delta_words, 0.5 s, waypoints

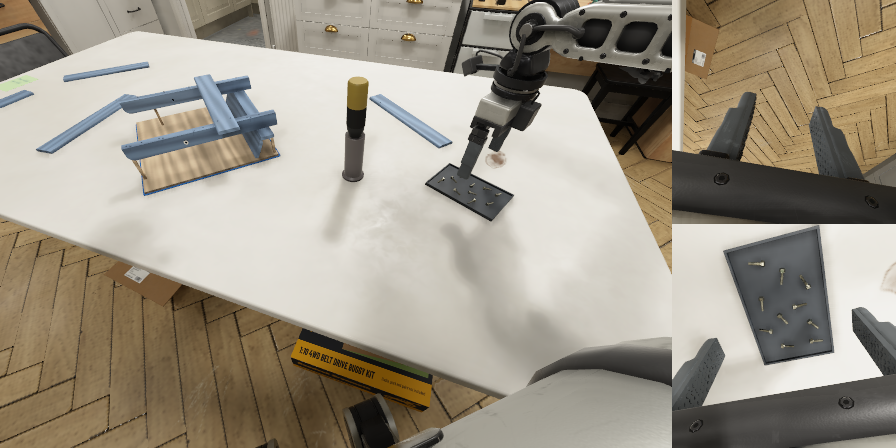R 271 321 443, -1 100 0, 71 1 70, 110. L -408 225 125, -25 97 4, -18 0 -98, 47. Base. Head -20 49. Camera 404, 0 76 65, 100 0 0

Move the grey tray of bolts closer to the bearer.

R right 2 down 71 near 2 tipaway 0 B500500500
